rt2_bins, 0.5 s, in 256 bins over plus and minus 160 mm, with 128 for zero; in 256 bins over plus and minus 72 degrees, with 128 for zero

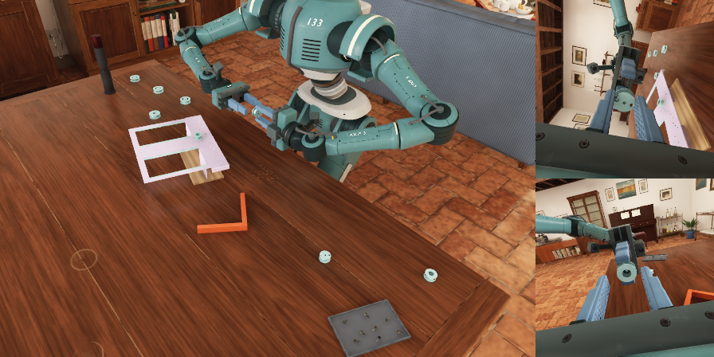R 372 74 977, 0 100 0, 100 0 2, 44. L 373 117 976, 0 -100 0, 2 0 -100, 28. Base. Camera 1012 867 1554, -51 -57 -64, -76 65 2

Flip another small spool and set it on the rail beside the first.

0 129 141 129 128 128 128 153 128 128 128 128 128 128 198 128 128 128
